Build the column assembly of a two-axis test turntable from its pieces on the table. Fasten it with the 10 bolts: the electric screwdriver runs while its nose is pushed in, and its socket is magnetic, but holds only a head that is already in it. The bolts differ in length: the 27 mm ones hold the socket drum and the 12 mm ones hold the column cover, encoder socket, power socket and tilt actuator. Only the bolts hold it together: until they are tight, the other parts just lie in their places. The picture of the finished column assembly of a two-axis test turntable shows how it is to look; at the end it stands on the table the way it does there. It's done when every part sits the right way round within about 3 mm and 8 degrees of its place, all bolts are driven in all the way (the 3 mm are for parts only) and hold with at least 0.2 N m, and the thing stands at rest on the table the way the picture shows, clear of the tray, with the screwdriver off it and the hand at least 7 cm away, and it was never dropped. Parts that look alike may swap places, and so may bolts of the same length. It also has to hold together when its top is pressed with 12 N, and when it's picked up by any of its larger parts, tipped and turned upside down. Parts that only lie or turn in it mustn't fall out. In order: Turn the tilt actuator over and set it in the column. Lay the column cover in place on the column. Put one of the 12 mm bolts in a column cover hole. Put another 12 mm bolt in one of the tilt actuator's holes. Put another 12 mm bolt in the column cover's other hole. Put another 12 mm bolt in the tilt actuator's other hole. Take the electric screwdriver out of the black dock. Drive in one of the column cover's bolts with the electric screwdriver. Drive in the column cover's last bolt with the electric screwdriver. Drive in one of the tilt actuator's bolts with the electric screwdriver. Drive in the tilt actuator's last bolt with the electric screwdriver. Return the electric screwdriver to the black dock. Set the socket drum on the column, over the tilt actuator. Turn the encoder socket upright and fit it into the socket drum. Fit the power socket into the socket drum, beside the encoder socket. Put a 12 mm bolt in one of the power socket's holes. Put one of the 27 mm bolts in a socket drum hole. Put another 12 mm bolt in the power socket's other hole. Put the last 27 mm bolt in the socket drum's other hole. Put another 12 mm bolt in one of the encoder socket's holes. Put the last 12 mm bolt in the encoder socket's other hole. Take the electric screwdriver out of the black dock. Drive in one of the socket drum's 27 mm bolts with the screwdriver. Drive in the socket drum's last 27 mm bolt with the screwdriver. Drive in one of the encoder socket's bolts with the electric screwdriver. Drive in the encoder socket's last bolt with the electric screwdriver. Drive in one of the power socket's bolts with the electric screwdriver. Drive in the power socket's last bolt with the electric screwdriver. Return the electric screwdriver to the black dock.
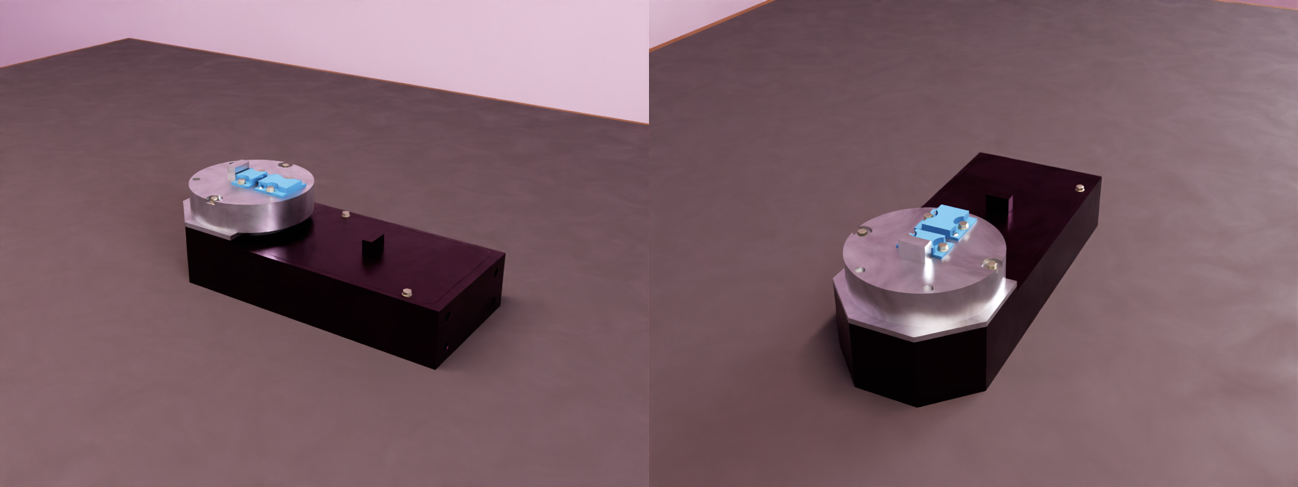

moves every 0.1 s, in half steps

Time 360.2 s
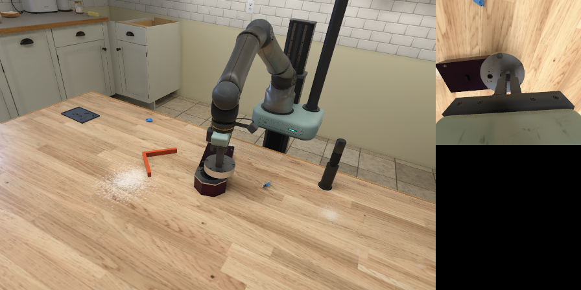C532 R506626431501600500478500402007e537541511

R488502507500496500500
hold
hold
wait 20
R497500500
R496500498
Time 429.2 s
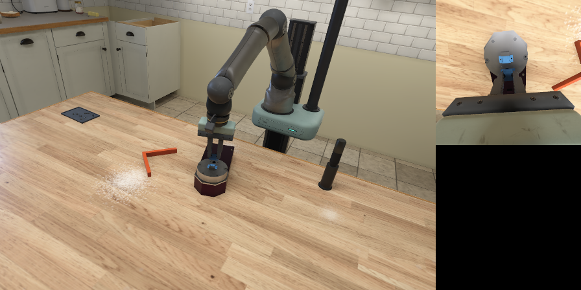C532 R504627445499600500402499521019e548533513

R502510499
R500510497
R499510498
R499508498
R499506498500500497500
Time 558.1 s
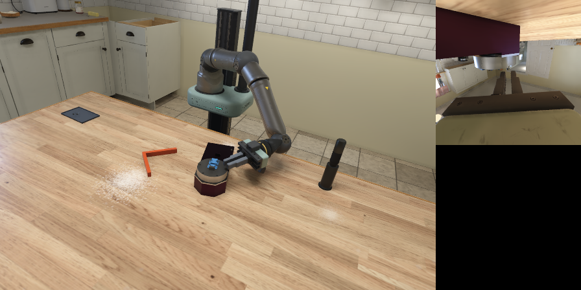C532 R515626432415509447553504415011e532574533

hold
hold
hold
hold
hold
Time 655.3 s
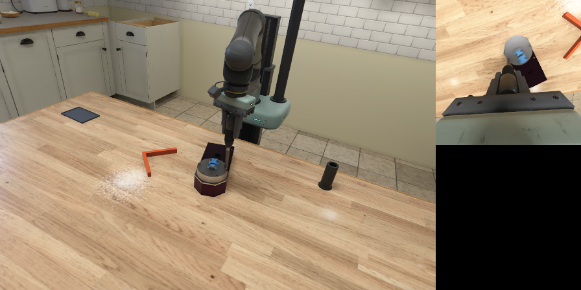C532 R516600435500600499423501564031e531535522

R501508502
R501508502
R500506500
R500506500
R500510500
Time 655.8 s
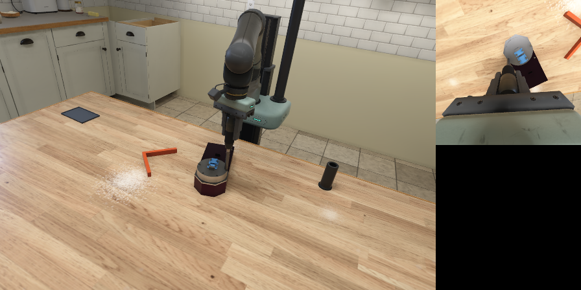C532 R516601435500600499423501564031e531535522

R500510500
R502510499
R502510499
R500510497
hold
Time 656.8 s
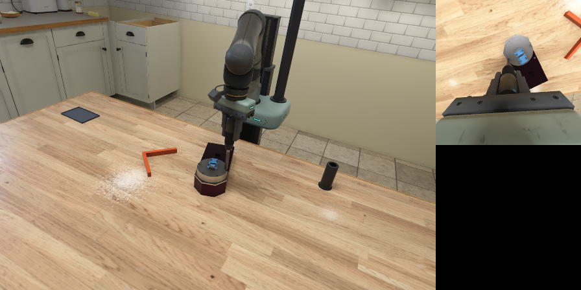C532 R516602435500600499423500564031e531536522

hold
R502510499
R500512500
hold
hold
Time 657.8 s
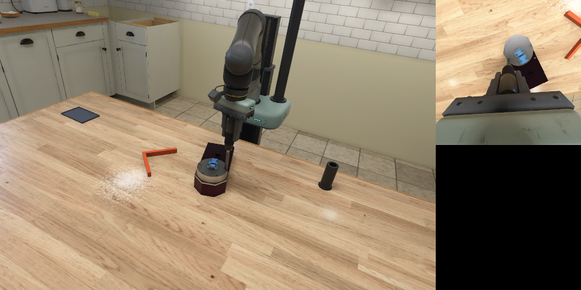C532 R516602435500600499423501564031e531535522

hold
hold
hold
hold
R502510499
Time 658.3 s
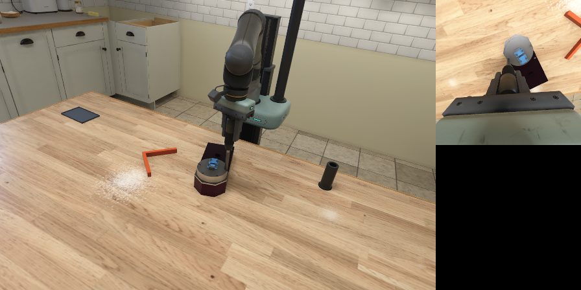C532 R516602435500600499423501564031e531535522

hold
hold
hold
R502512499
hold
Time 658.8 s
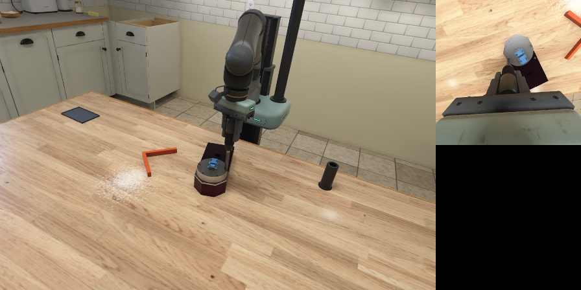C532 R516602435499600499423500564031e532535522

hold
hold
R500510500
hold
hold
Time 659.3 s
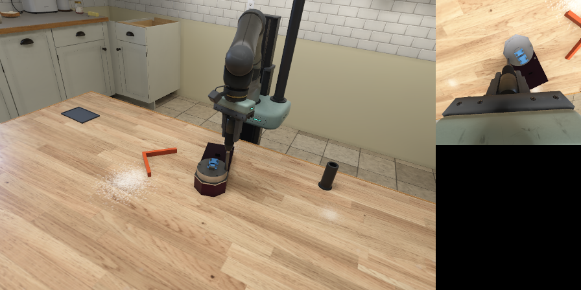C532 R516603435500600499423500564031e532535522

R500510497
hold
hold
hold
hold
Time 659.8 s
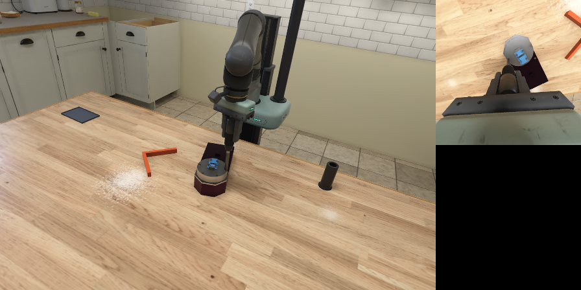C532 R516603435500600499423500564031e531536522

R502510499
hold
hold
hold
hold
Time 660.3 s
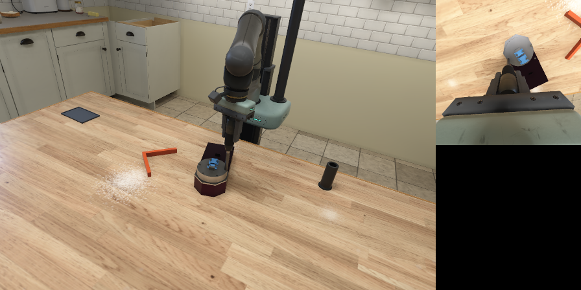C532 R516603435499600499423500564031e532536522

hold
R502510499
hold
hold
R500510500
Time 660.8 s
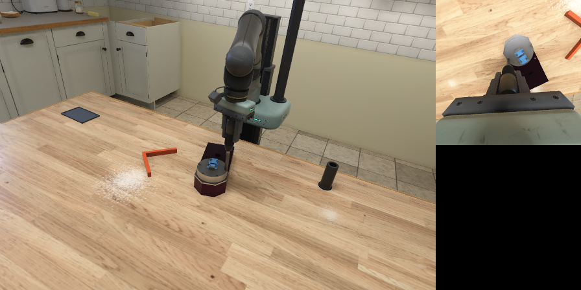C532 R516603435499600499423500564031e532536522

hold
hold
hold
R500510500
hold
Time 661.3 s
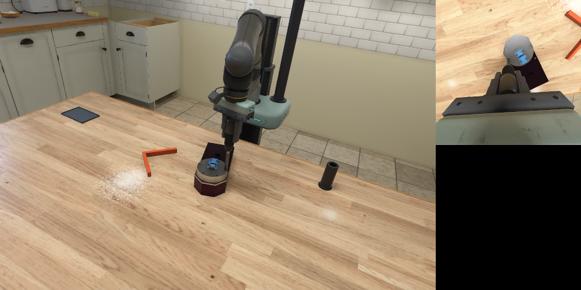C532 R516603435500600499423501564031e531535522

R499510498
hold
hold
hold
hold
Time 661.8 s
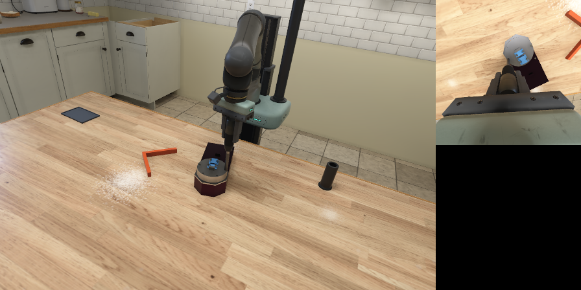C532 R516603435500600499423501564031e531536522

hold
hold
R500510500
hold
hold
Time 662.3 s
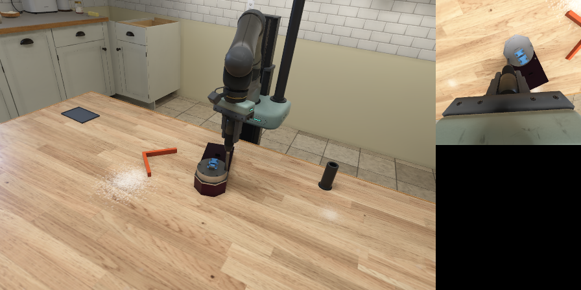C532 R516603435500600499423501564031e531536522

hold
hold
hold
hold
hold
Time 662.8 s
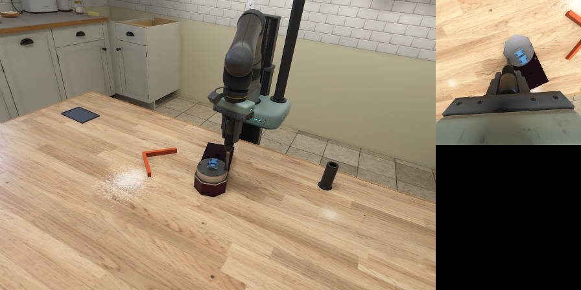C532 R516603435500600499423501564031e531536522

hold
hold
hold
hold
hold
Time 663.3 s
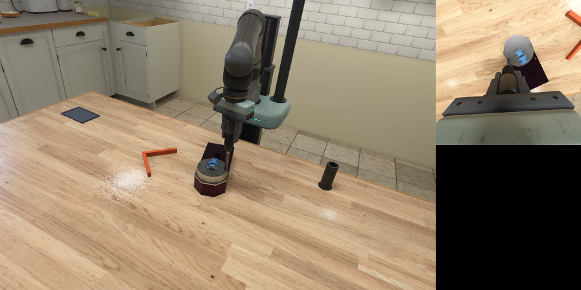C532 R516603435500600499423501564031e531536522

hold
hold
R499506498
R500502500
R500496500
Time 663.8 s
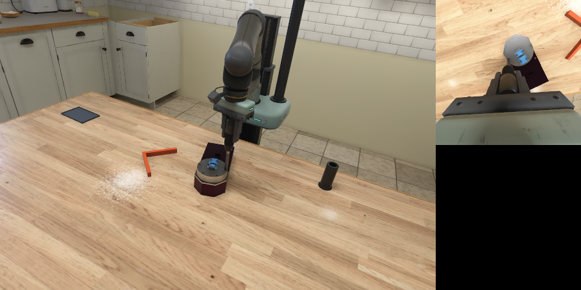C532 R516603435500600499423501564031e531536522

R500486500
R500474500
R496466501
R480472503
R458480504
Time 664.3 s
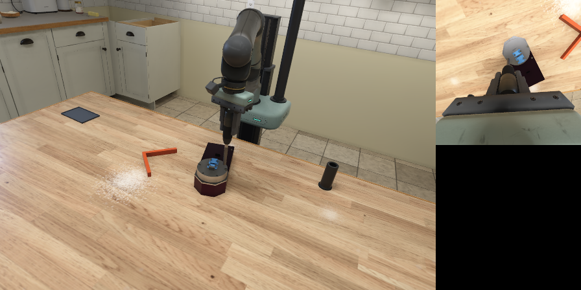C532 R513596435500600499423501564031e531535522

R434488504
R418496503
R422502505
R439506505
R464506505
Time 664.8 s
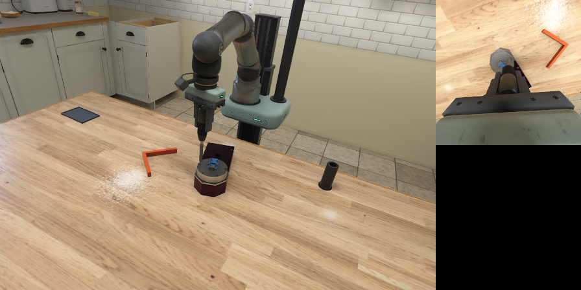C532 R494596437500600499423501564031e522540521

R482506503
R494502502
R497500500
hold
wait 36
R500500503
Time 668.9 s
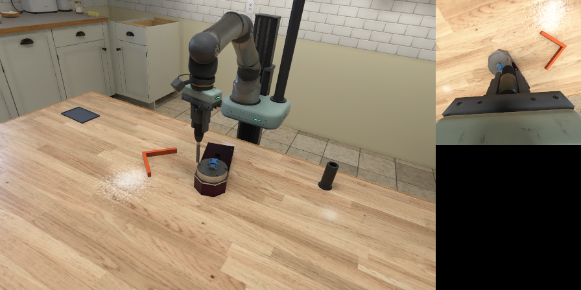C532 R492597437500600499423501564031e521540521

R502502506
R505504506
R505504506
R505504506
R505506506
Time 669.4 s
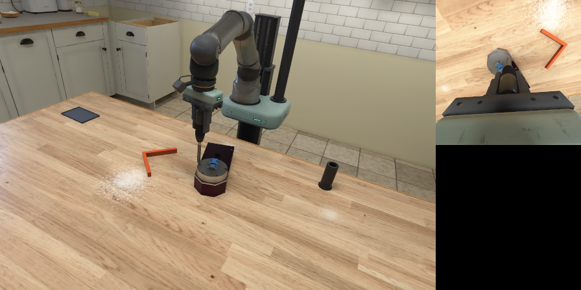C532 R493599438500600499423501564031e521538523

R502508503
R501508502
R500508500
R498506501
R498508501
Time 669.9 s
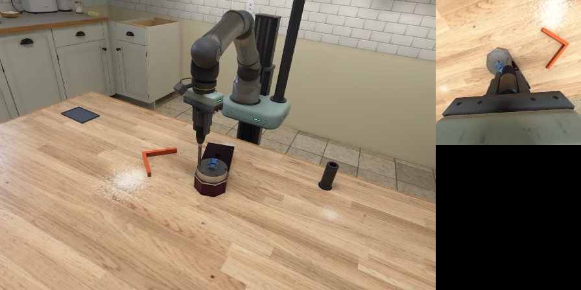C532 R494600439500600499423501564031e521537523

R500512500
R502512499
R502512499
R500514500
R500514500
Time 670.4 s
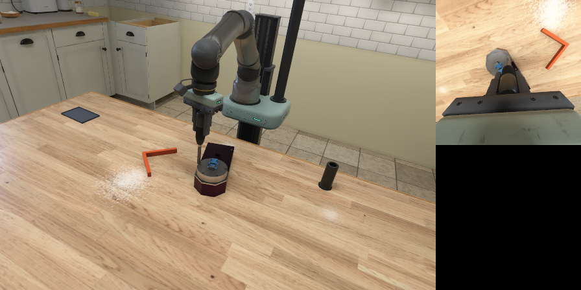C532 R494601439499600498423500564031e522537523

hold
hold
hold
hold
hold
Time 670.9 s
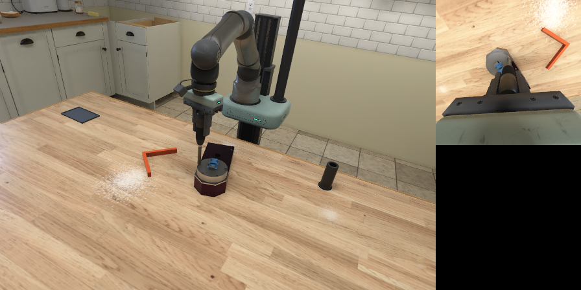C532 R494601439500600499423501564031e521537523

hold
hold
hold
hold
R502510499
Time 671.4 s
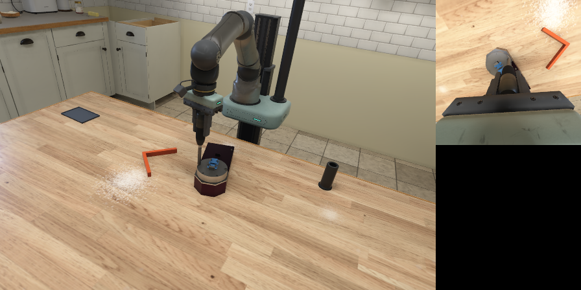C532 R494602439500600499423500564031e521537523

hold
hold
hold
hold
hold
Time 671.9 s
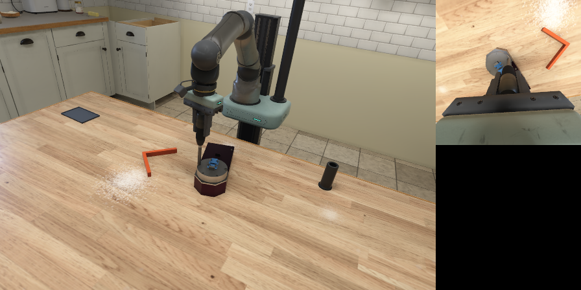C532 R494602439499600499423500564031e522537523

hold
hold
hold
R502510499
hold
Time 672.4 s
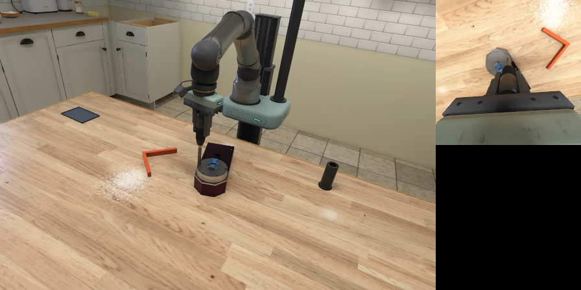C532 R494602439499600499423500564031e522537523

R499510498
hold
hold
hold
hold
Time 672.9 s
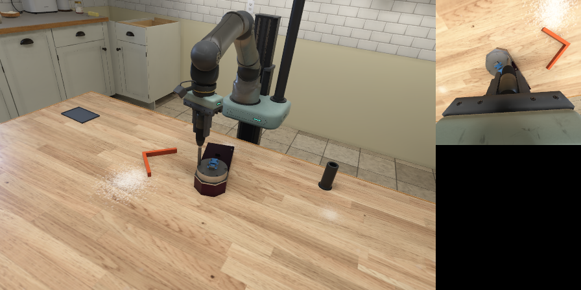C532 R494602439500600499423500564031e521538523

hold
R500510500
hold
hold
hold
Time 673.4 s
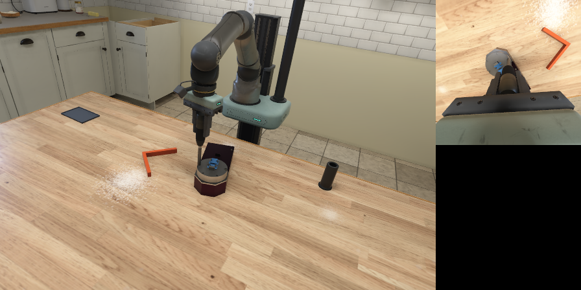C532 R494602439500600499423501564031e521537523

R499510498
hold
hold
hold
hold
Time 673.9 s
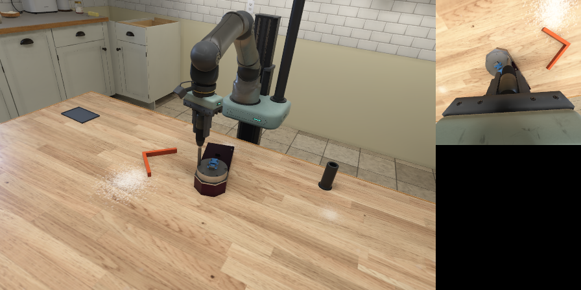C532 R494603439500600499423501564031e521538523

hold
hold
hold
R499510498
hold
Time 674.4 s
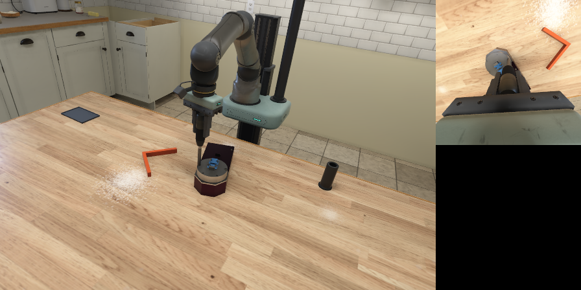C532 R494603439500600499423501564031e521538523

hold
R500510500
hold
hold
R500510497
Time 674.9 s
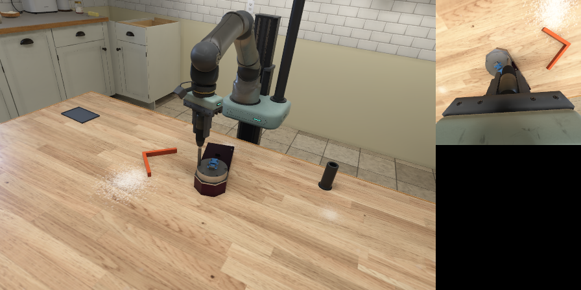C532 R494603439500600499423501564031e521537523

hold
hold
hold
hold
hold
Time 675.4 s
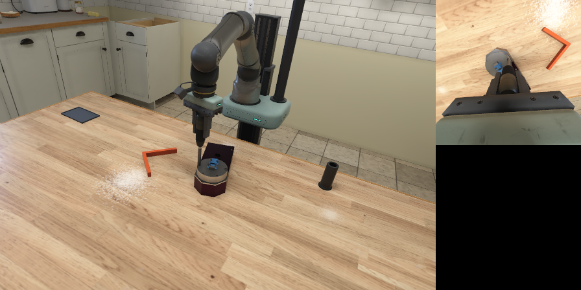C532 R494603439500600499423500564031e521538523

hold
R500510500
hold
hold
R499510498
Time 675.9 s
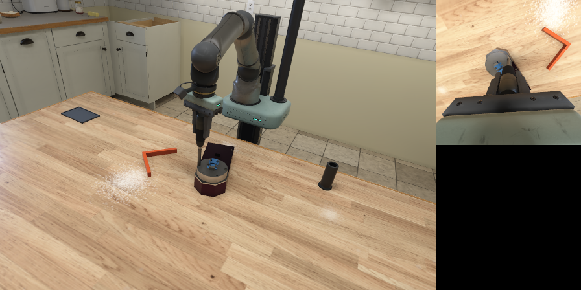C532 R494603439500600499423501564031e521537523

hold
hold
R500510500
hold
R500512500
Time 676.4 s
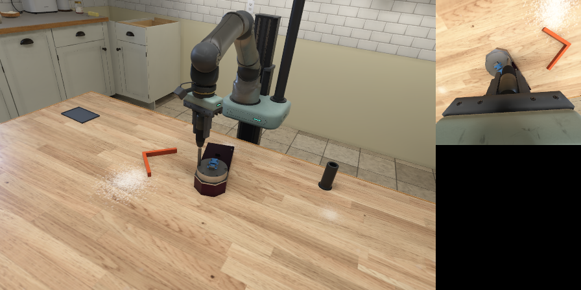C532 R494603439500600499423501564031e521537523

hold
hold
hold
hold
hold
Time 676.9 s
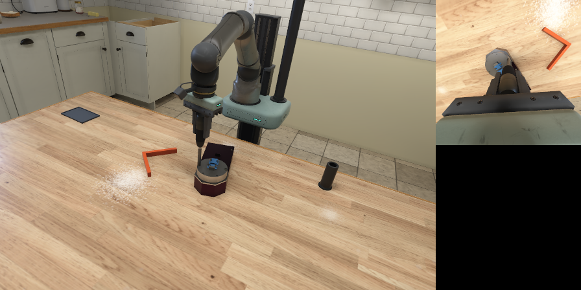C532 R494603439500600499423501564031e521537523

hold
hold
hold
hold
hold
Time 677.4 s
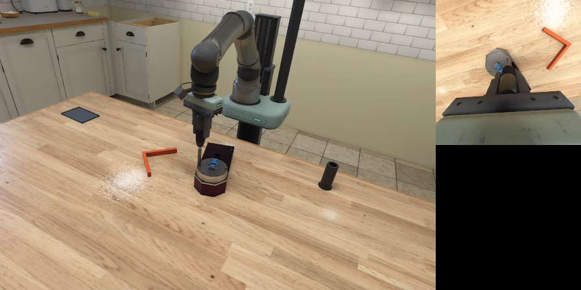C532 R494603439500600499423501564031e521537523

hold
hold
hold
hold
hold
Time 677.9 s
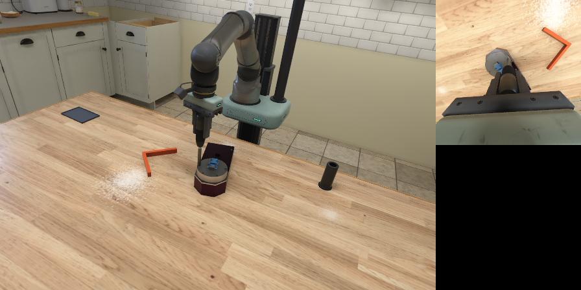C532 R494603439500600499423501564031e521537523

hold
hold
hold
hold
hold
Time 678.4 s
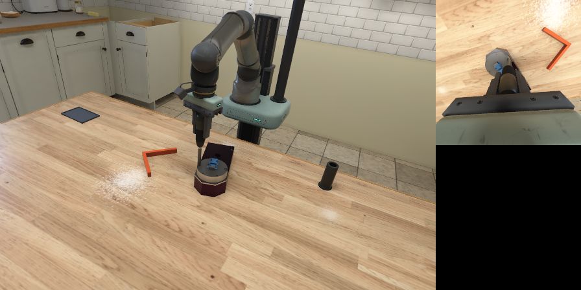C532 R494603439500600499423501564031e521537523

hold
hold
hold
hold
hold
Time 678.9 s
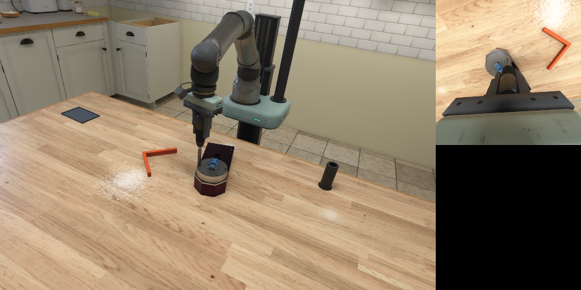C532 R494603439500600499423501564031e521537523

hold
hold
hold
hold
hold
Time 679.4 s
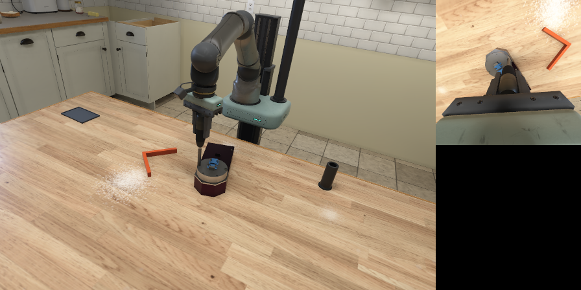C532 R494603439500600499423501564031e521537523

hold
hold
hold
hold
hold
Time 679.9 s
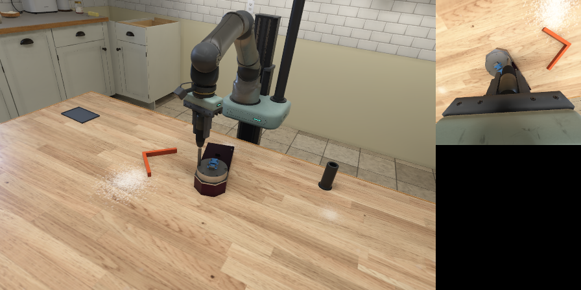C532 R494603439500600499423501564031e521537523

hold
hold
hold
hold
hold
